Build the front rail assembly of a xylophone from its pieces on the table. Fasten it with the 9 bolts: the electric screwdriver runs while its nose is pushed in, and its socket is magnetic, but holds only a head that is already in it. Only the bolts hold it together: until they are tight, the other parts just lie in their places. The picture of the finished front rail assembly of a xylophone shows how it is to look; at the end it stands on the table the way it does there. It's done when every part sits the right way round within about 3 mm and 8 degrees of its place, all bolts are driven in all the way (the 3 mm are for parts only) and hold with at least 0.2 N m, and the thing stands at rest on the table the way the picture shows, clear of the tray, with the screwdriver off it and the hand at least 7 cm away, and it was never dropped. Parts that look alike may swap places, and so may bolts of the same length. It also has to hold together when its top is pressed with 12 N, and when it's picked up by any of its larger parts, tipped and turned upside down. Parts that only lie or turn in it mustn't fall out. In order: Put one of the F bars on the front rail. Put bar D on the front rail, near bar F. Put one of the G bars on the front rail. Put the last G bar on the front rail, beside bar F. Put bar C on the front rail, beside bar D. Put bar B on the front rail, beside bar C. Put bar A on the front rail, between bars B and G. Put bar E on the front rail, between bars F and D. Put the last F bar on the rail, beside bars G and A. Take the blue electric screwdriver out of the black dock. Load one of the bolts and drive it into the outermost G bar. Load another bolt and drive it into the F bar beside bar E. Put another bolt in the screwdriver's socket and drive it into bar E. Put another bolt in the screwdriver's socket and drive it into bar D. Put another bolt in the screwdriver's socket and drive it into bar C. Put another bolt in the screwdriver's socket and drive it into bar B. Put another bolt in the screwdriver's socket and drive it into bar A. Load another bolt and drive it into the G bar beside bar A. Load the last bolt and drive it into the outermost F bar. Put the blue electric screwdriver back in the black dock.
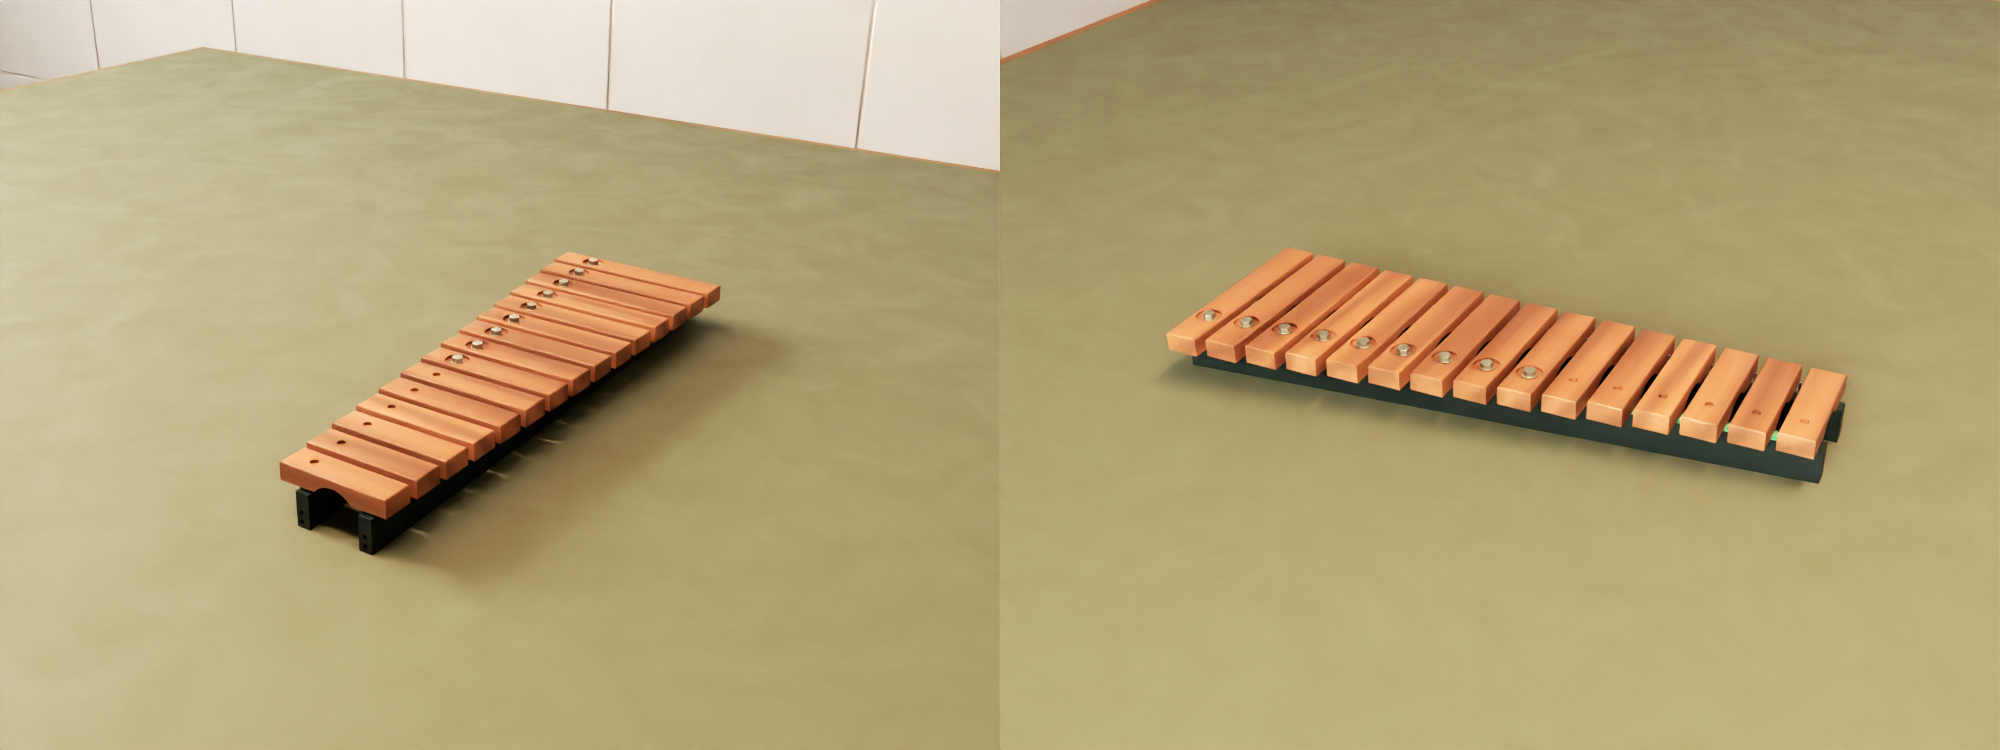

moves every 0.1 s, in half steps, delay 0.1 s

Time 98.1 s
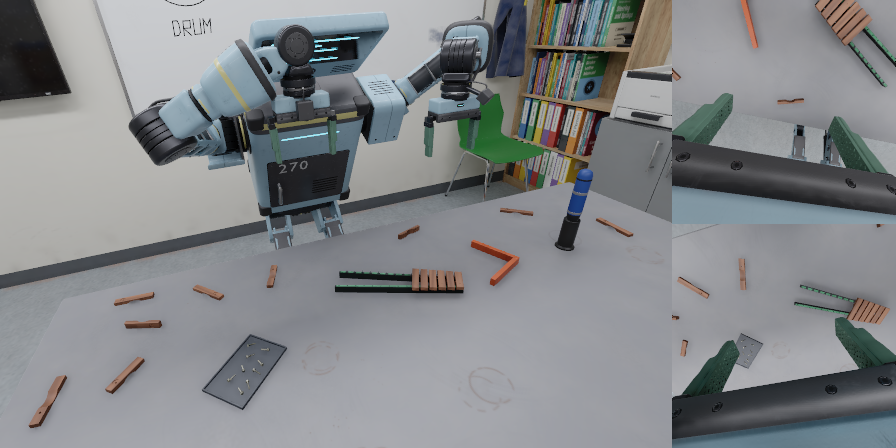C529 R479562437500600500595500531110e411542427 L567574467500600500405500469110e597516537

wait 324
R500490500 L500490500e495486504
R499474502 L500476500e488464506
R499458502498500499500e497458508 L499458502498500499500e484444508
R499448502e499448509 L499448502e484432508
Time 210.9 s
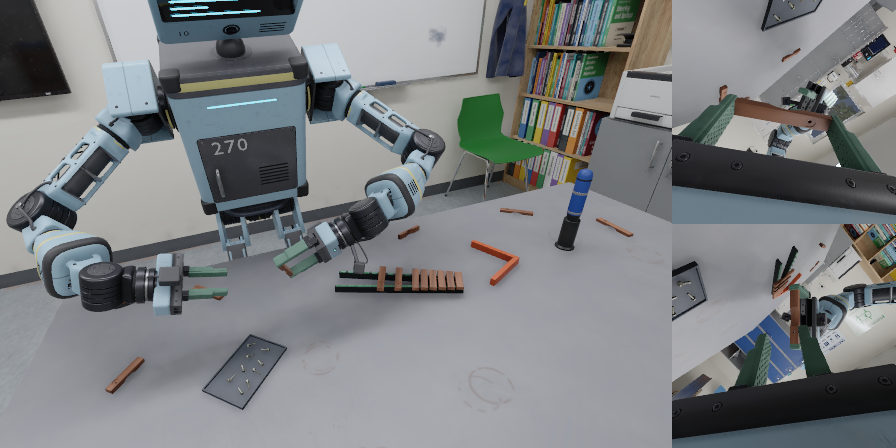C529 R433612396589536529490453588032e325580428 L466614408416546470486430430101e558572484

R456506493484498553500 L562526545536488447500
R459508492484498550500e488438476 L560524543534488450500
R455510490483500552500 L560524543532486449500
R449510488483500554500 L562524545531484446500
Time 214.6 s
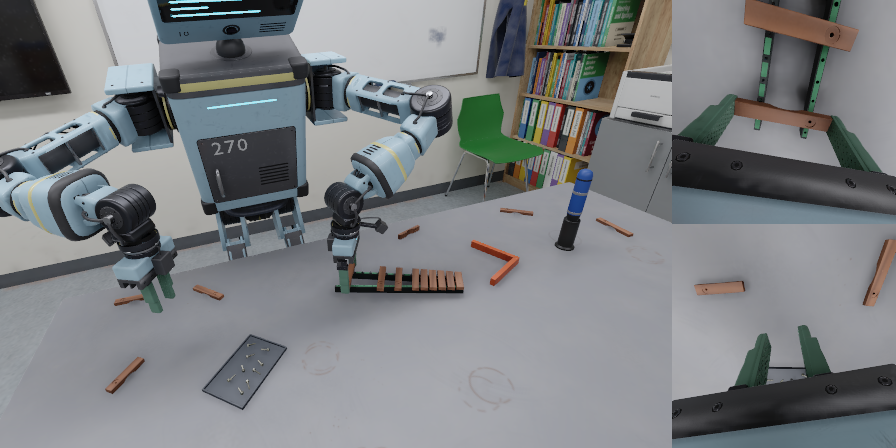C529 R403618390499600500520500598032e330558415 L499641431501600499479499402101e554549470

L500502500500500500514
hold
hold
hold
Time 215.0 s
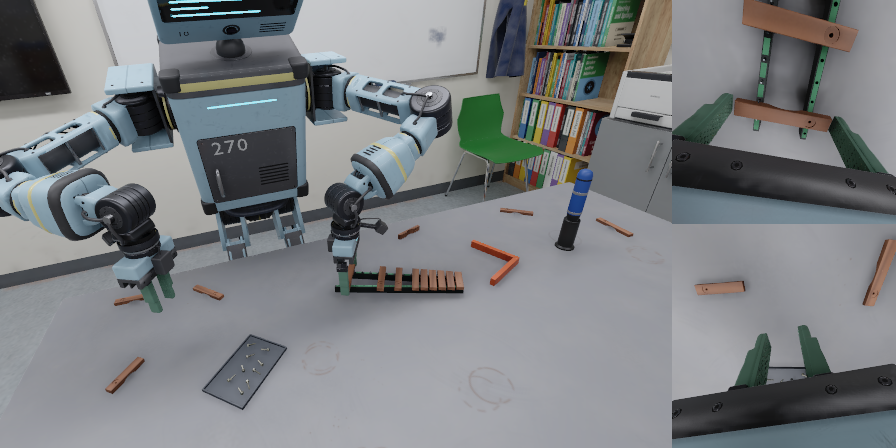C529 R403618390499600500520500598032e330558415 L499641431501600499479499402110e554550470

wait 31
L500496500
L500490500
L500478500
L503466500
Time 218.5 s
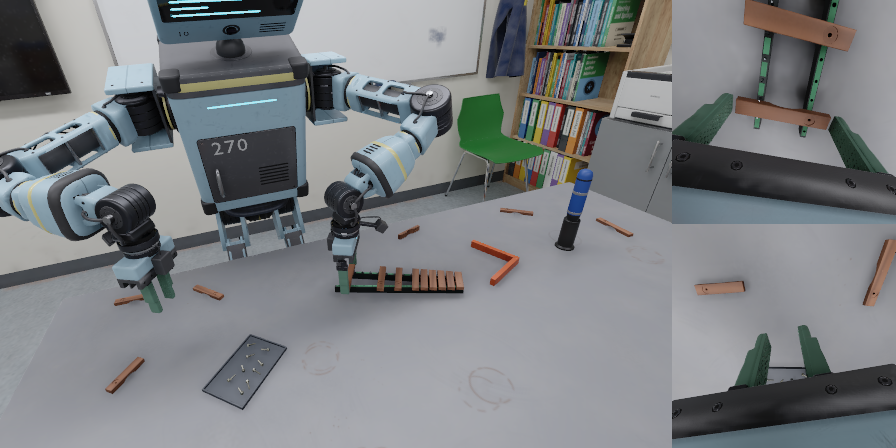C529 R403618390499600500520500598032e330558415 L499639431501600499479499402110e555548470

L518456498
L534450497
R500500500 L552448493502500501500e529464535
L566450491
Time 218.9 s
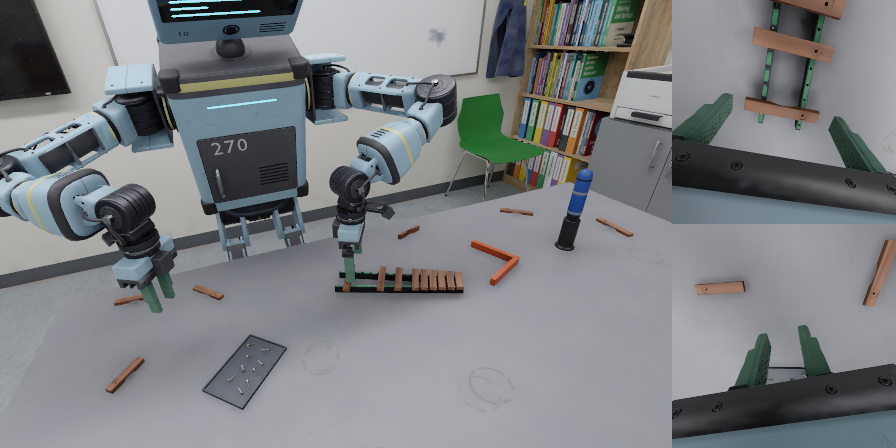C529 R403618390499600500520500598032e330558415 L505629430500600499479499402110e559542476

L574452489
L570458492
L554470494
L532482496502500501500
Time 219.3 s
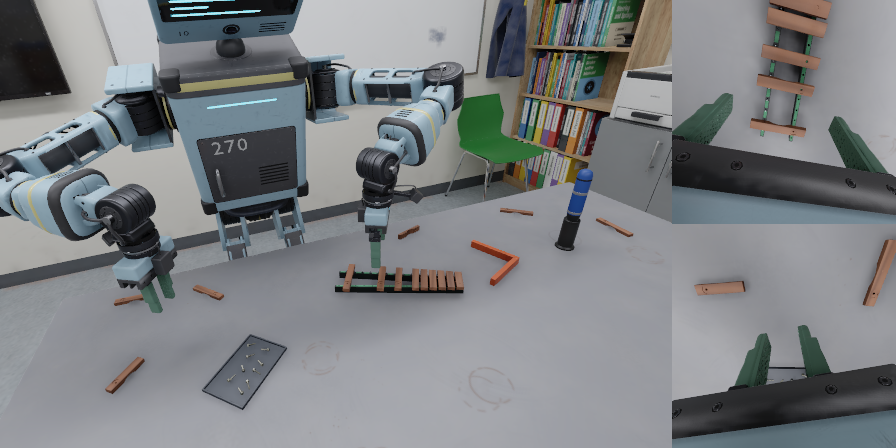C529 R403618390499600500520500598032e330558415 L520620429500600500479500402110e565537485

L517490497
hold
hold
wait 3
B500502500
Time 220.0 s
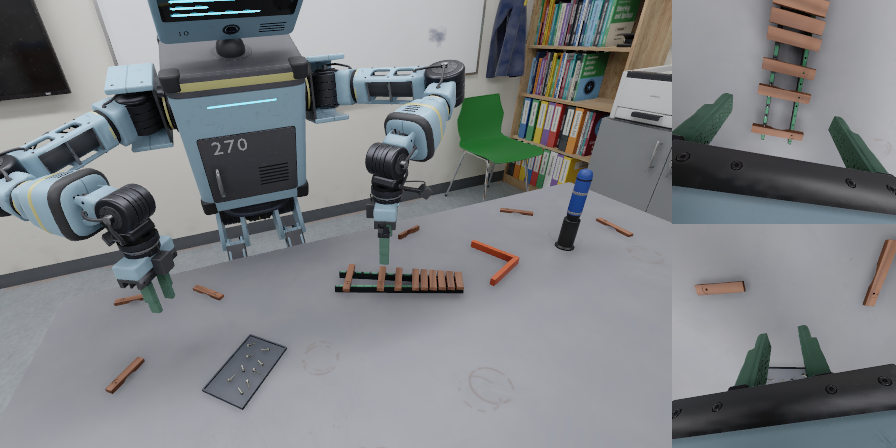C529 R403618390499600500520500598032e330558415 L522618428499600500479500402110e566537486

B500507500
B500512500
B500517500
B500522500
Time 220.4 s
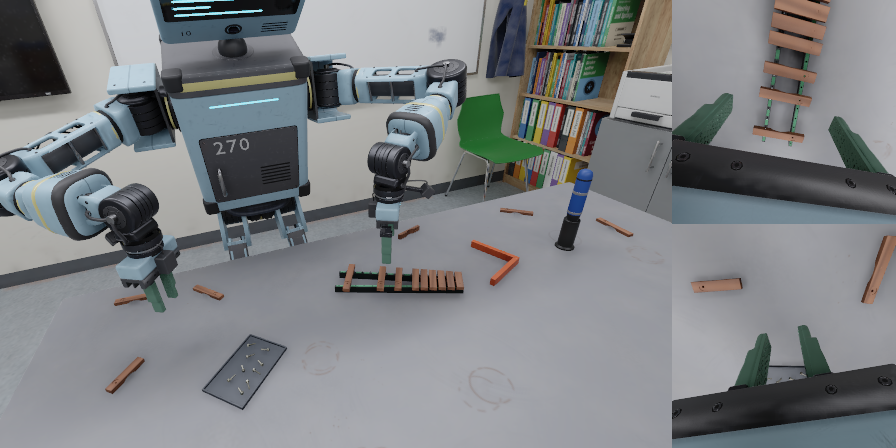C529 R406618391500600500520500598032e335558416 L525618429500600500479500402110e570537488

B500526500
B500529500
B500532500
B500534500
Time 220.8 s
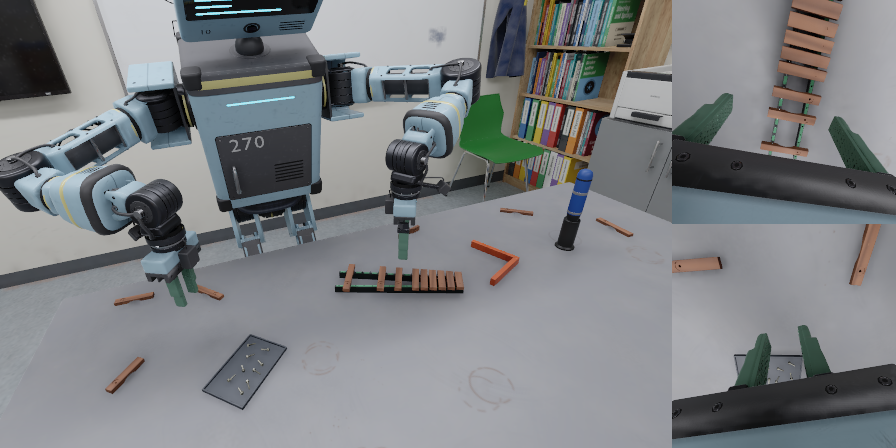C529 R417618395499600500520500598032e346558420 L536618433499600500479500402110e582537491

B500536500
B500536500
B500536500
B499536500
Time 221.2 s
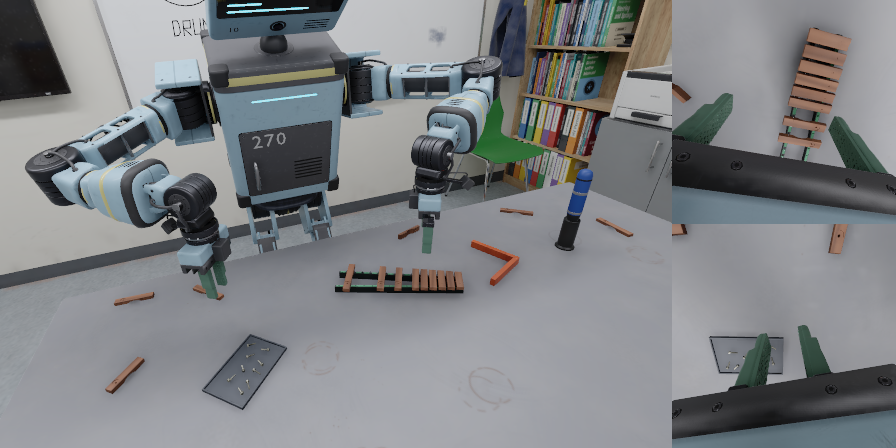C529 R432618399499600500520500598032e361558425 L551618438499600500479500402110e597537496

B499535500
B500532500
B500529500
B500526500
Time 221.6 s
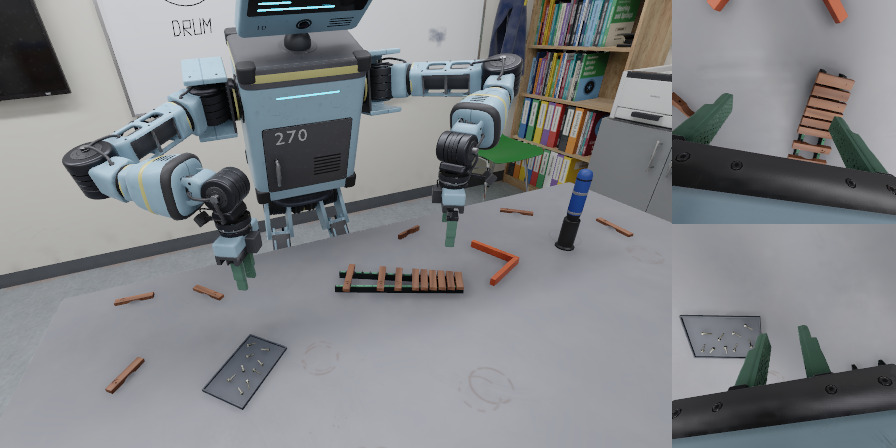C529 R446618404499600500520500598032e375558429 L565618443499600500479500402110e611537501

B500522500
B500518500
B500513500
B500508500
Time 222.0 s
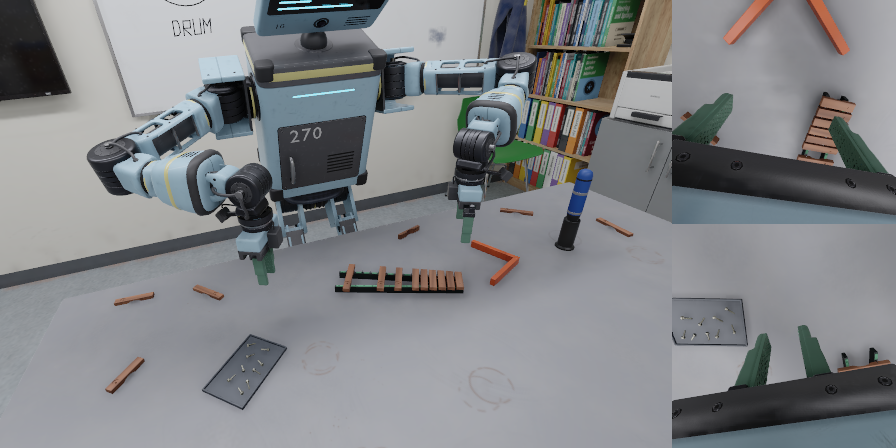C529 R455618407499600500520500598032e383558432 L574618446499600500479500402110e618537503

hold
hold
hold
hold
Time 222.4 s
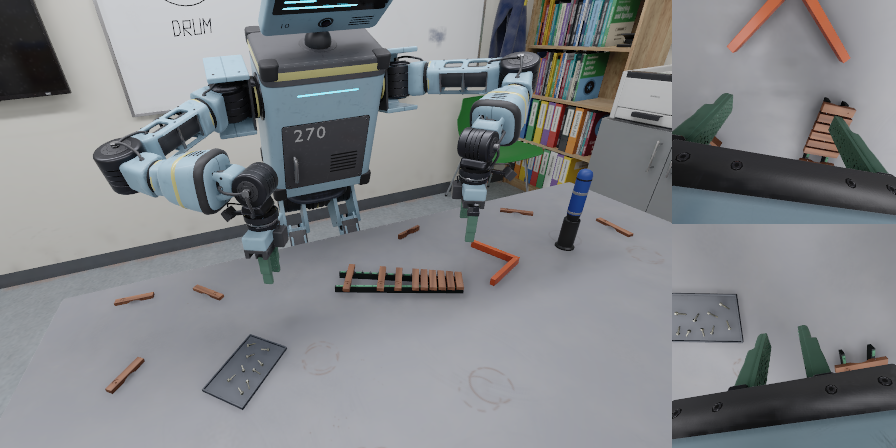C529 R456618407499600500520500598032e383558432 L575618446499600500479500402110e619537504

hold
hold
hold
hold
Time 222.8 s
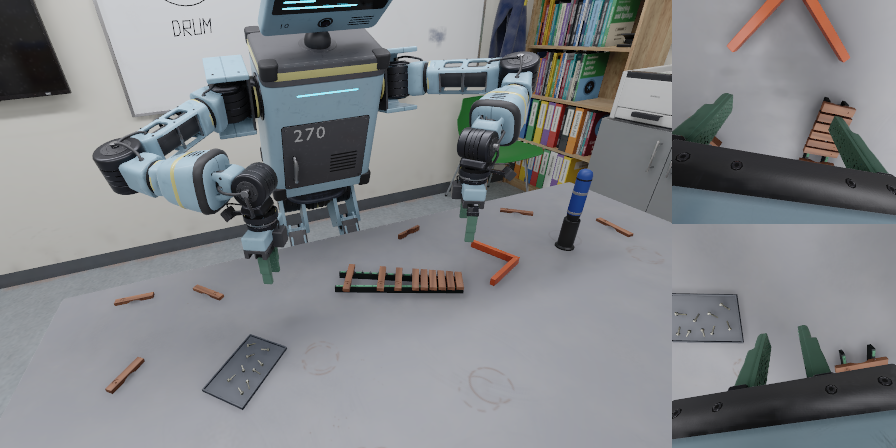C529 R456618407499600500520500598032e383558432 L575618446499600500479500402110e619537504

hold
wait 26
R498500499500500500504
R487500493
R472498487503502500512
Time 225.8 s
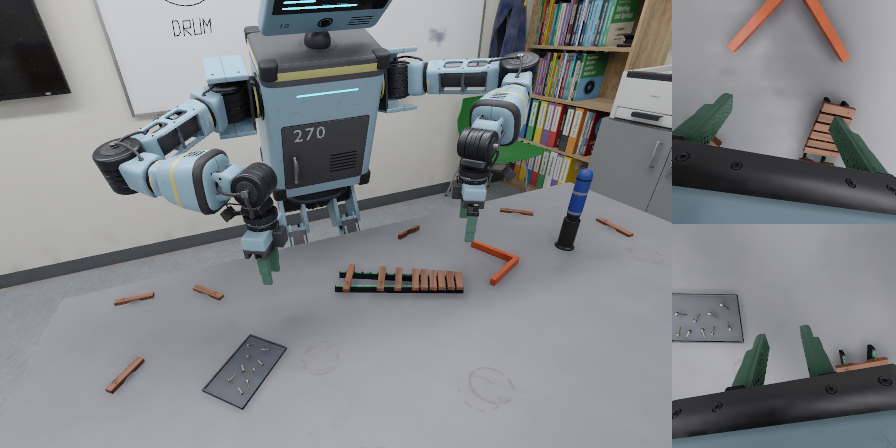C529 R455618407499600500520500598036e383558433 L575618446499600500479500402110e619537504

R450498476504502501500
R430496464506502502514
R414496455507504500500
R406494452506506499515
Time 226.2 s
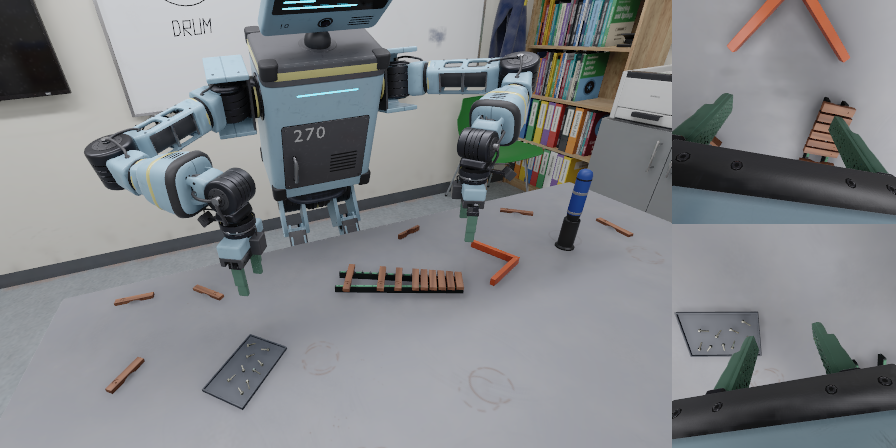C529 R441617399499600505523495597063e376556437 L575618446499600500479500402110e619537504

R402496451504506498500
R404496453503504500515
R406498452501504498500e477484518
R408502450500506500503
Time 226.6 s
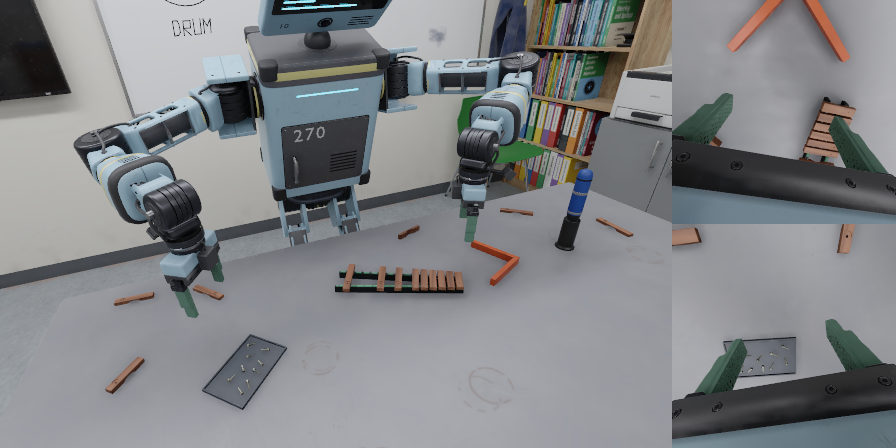C529 R420617389501600508526492596091e369553442 L575618446499600500479500402110e619537504

R408506453497508500500
R408514456497506500500
R408522453494506501500
R412534454493506503500
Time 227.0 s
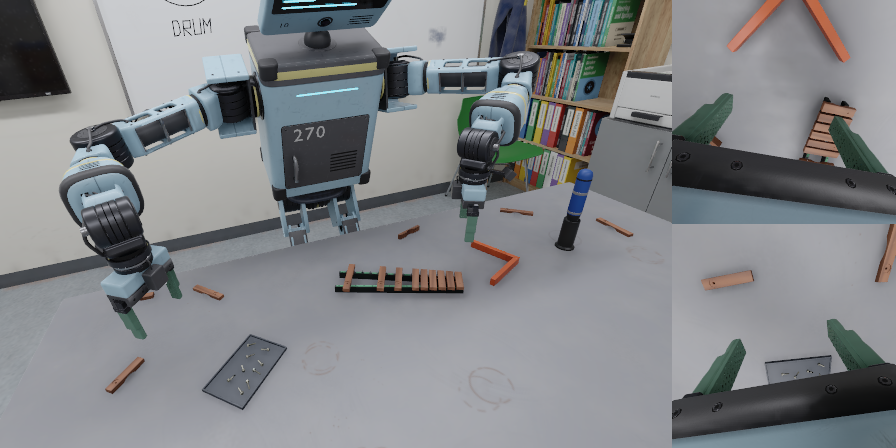C529 R400620379501600506531494595094e366552444 L575618446499600500479500402110e619537504

R420544457493506503500
R435550463493506503500
R454550474493504503500
R472546484e510512493
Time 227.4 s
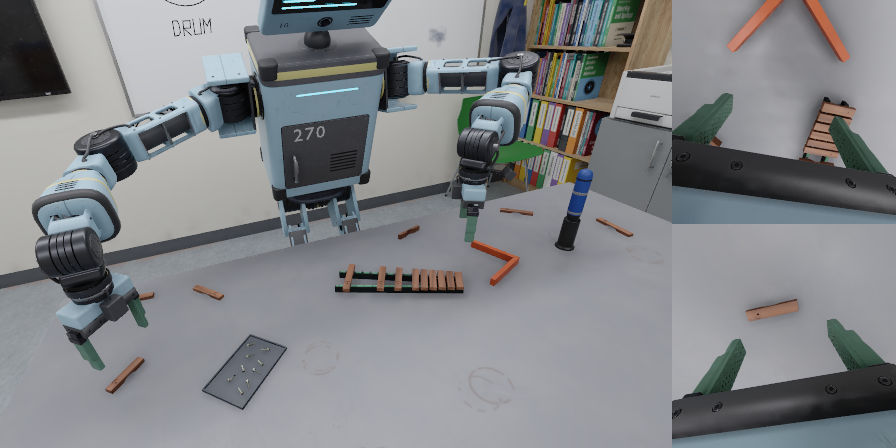C529 R385630371500600502535499594094e368556443 L575618446499600500479500402110e619537504

R489534492
R498522496
hold
hold
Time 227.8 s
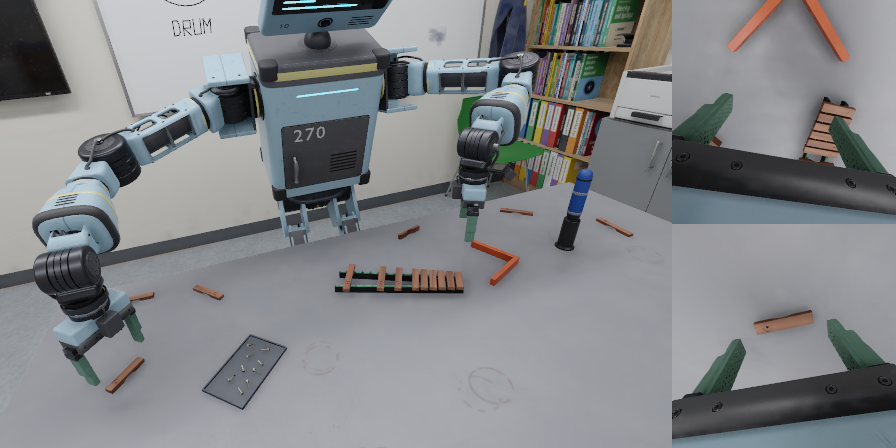C529 R384635370500600501535499594094e370558442 L575618446499600500479500402110e619537504

hold
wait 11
R500504500
R500510500
R498522499
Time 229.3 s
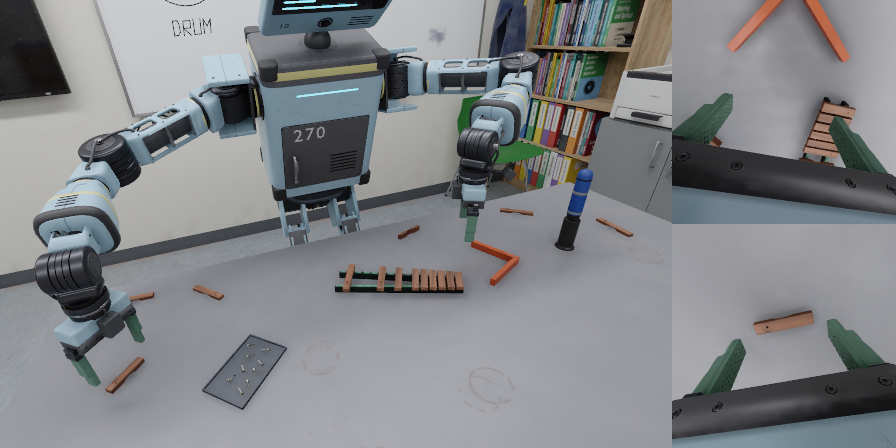C529 R384636370500600501535500594094e370558442 L575618446499600500479500402110e619537504

R498532499
R500538500500502500500
R500534500
R500526500
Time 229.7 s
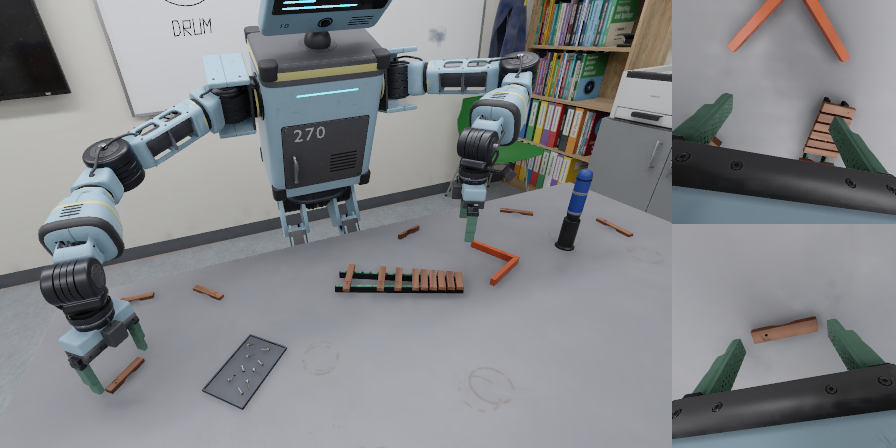C529 R384642370500600501536499593094e373562441 L575618446499600500479500402110e619537504

R500516500
R500508500
hold
hold
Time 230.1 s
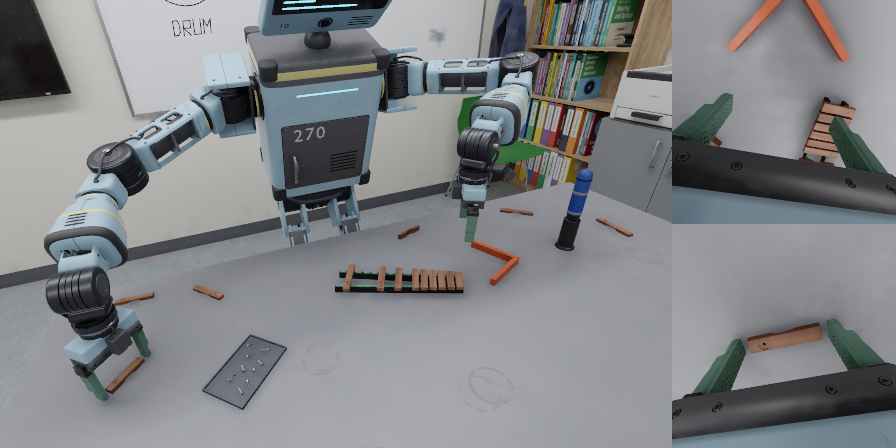C529 R384646370500600501536499593094e373563441 L575618446499600500479500402110e619537504

R500500500498500499476
hold
R500500500500500500500
hold
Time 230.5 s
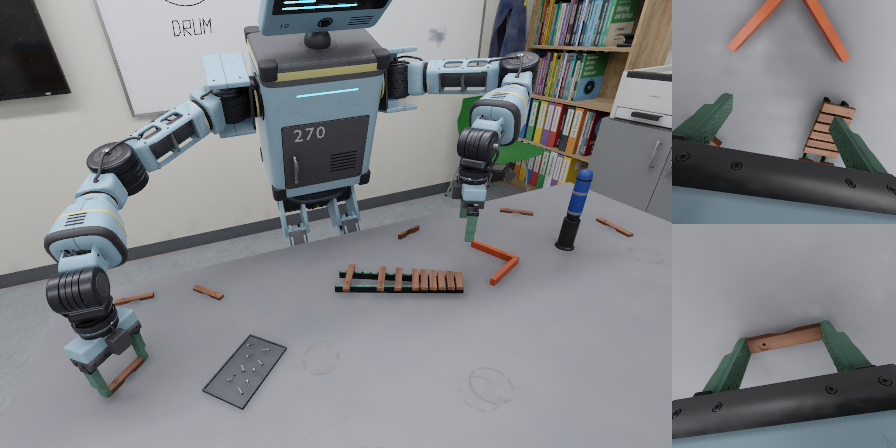C529 R384646370500600500536500593079e373563441 L575618446499600500479500402110e619537504

hold
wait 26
R500498500
R500492500
R503484500
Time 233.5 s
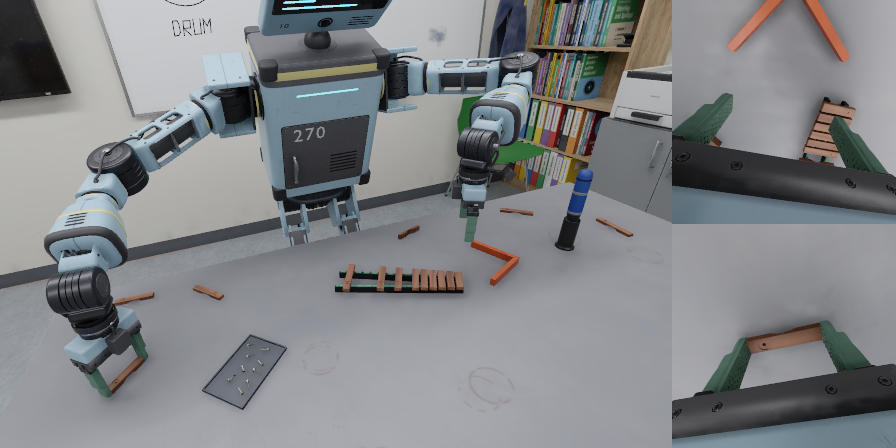C529 R384645370500600500536500593078e373562441 L575618446499600500479500402110e619537504

R512476504
R527468510500498500500
R549464518
R568466525e486480505
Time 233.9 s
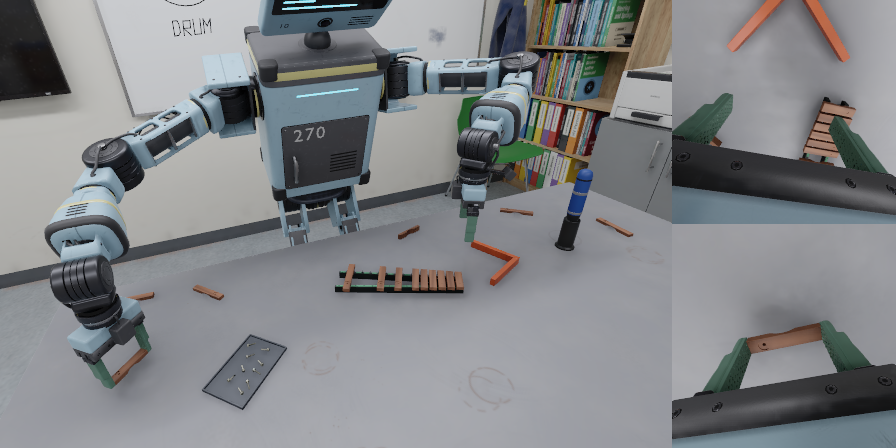C529 R390639372500600500535500594078e370559443 L575618446499600500479500402110e619537504

R579472530500498500500
R588474532501496498500
R593474532
R597474533500498500500
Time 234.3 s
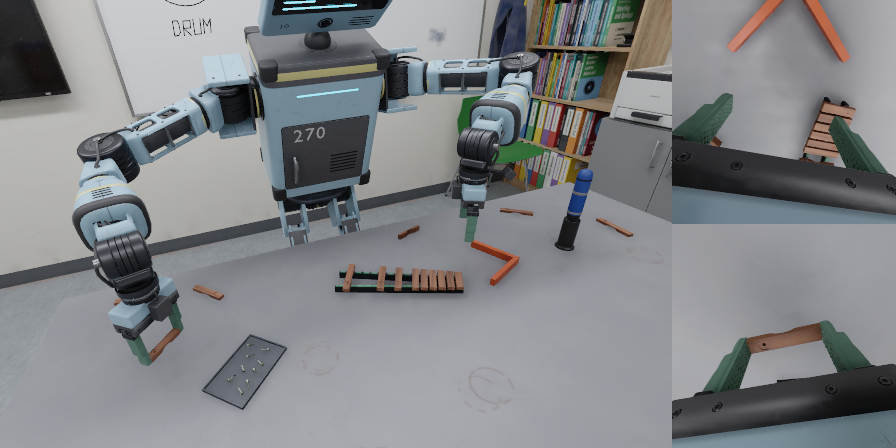C529 R408632379500600500533500594078e369557442 L575618446499600500479500402110e619537504

R599478537500496500500
R601482538e525500479
R600488535501496498500
R600494535
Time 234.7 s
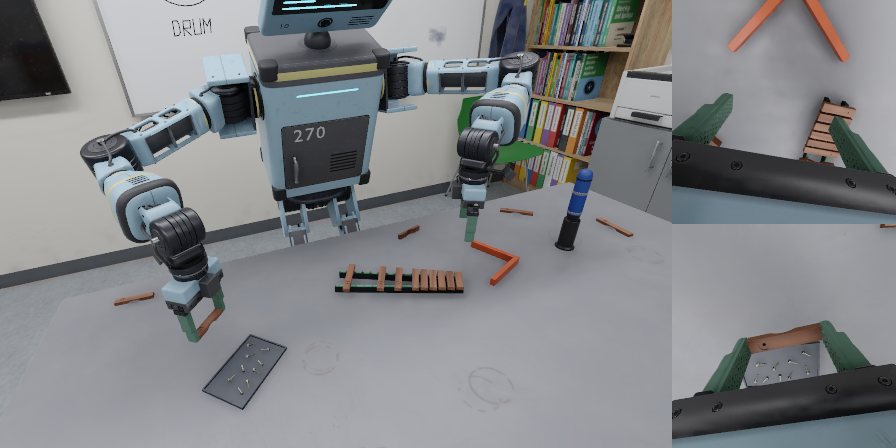C529 R430628387500600499531501595078e374558438 L575618446499600500479500402110e619537504

R601500538502498501500
R600500535500498500500
R597500536500496500500e554512470
R593502535
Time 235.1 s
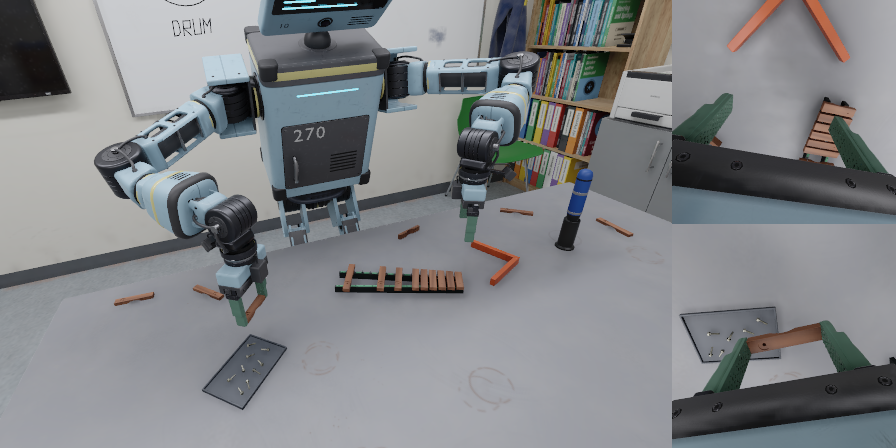C529 R452628395500600500529500596078e385561432 L575618446499600500479500402110e619537504

R594500534500498500500
R597500536501496498500
R599500537e572512476
R601500538498496499500
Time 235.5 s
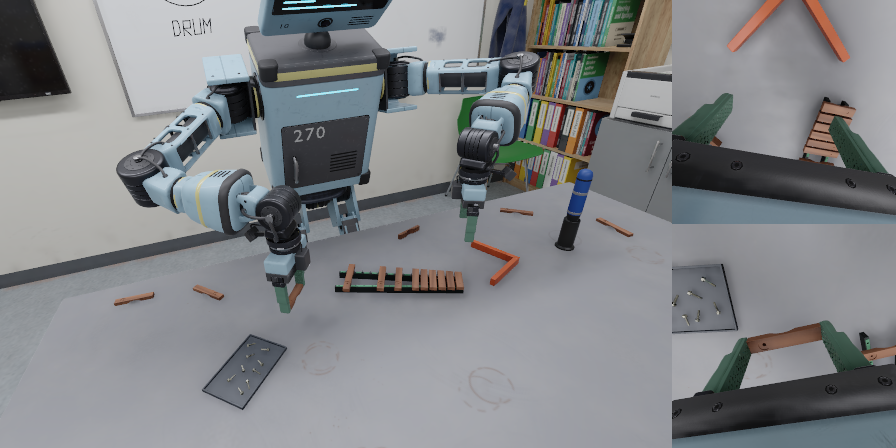C529 R473628403500600500527500596078e400565427 L575618446499600500479500402110e619537504

R602500537
R602500537500498500500
R601500538500498500500
R602498537500496500500e592504495
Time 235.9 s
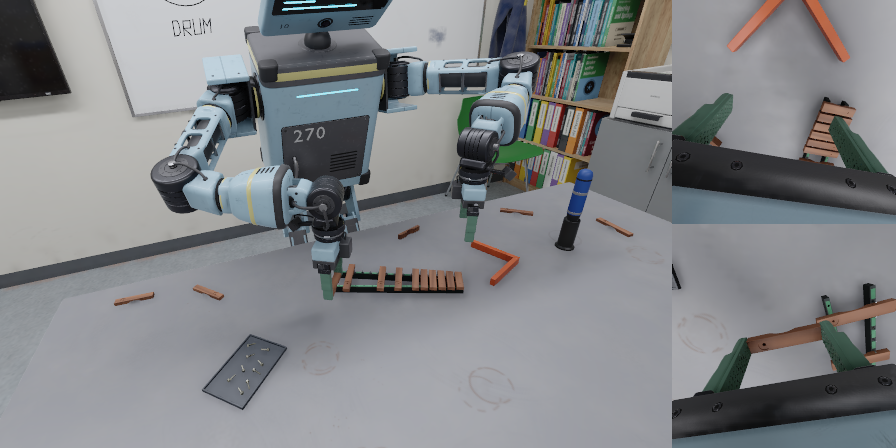C529 R495628411500600499525501597078e419568424 L575618446499600500479500402110e619537504

R602498537
R602498537500498497500
R599502537500496497500
R596502535
